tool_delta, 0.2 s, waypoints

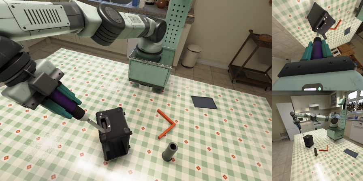R -143 287 214, 49 87 6, 34 -25 91, 30. Camera 651, 6 70 71, 100 -9 0

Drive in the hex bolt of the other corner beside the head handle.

R484501501502511501470
